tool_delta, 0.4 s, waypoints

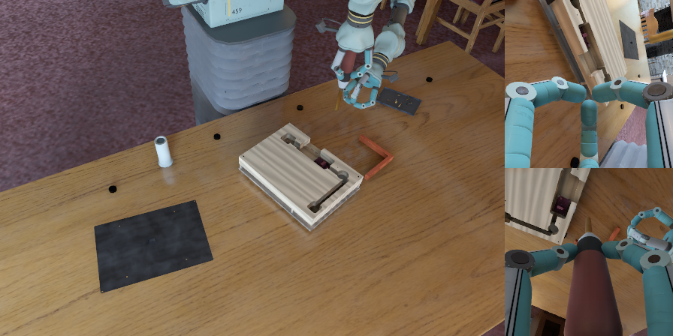R 262 665 886, 0 100 1, 80 0 60, 26, tips 0 -22 144, 21 12 146, -15 8 144. L 327 853 971, -54 46 -71, -24 -89 -39, 9, tips 0 13 133, 10 -6 133, -11 -6 133. Base. Camera 1002, 1 77 64, 100 -1 0

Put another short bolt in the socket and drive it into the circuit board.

R490492517500500505485t501523486i468477474m521489487 L506478480514504461501t500500499i500500499m500500500 B500500500
